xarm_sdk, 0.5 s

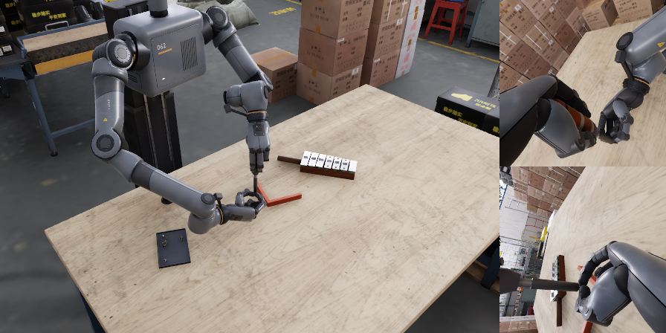R 548 -75 92, -32 94 9, 82 33 -46, 0, tips 18 40 107, 25 54 108, 6 45 66, -13 42 58. L 552 -84 216, 0 0 -100, -76 65 0, 21, tips 17 -24 123, 25 -61 124, 6 -63 125, -14 -42 56. Base. Camera 1245 -891 991, -53 60 -59, 75 66 -1
right.set_servo_cartesian([547.6, -75.5, 92.0, -79.1, -61.8, 9.2])
right.set_gripper_position(0)
right.move_thumb(17.7, 40.4, 106.8)
right.move_index(24.5, 53.5, 108.4)
right.move_middle(5.6, 44.7, 65.7)
right.move_ring(-13.4, 41.7, 58.5)
left.set_servo_cartesian([552.0, -84.5, 215.7, 179.7, -0.1, -130.9])
left.set_gripper_position(187)
left.move_thumb(16.9, -24.4, 123.4)
left.move_index(24.8, -61.2, 124.3)
left.move_middle(5.6, -62.8, 124.6)
left.move_ring(-13.5, -42.4, 56.4)
base.move(0.0, 0.0, 0.0)

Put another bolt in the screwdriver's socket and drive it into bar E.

right.set_servo_cartesian([547.6, -74.9, 87.4, -79.2, -61.8, 9.3])
right.set_gripper_position(3)
right.move_thumb(18.6, 42.2, 106.3)
right.move_index(24.6, 50.5, 105.7)
right.move_middle(5.6, 44.7, 65.3)
right.move_ring(-13.5, 41.7, 58.6)
left.set_servo_cartesian([551.8, -84.3, 216.2, 179.8, 0.0, -130.9])
left.set_gripper_position(59)
left.move_thumb(21.0, -58.1, 110.5)
left.move_index(23.9, -47.1, 119.1)
left.move_middle(5.6, -46.0, 116.6)
left.move_ring(-13.4, -42.3, 56.5)
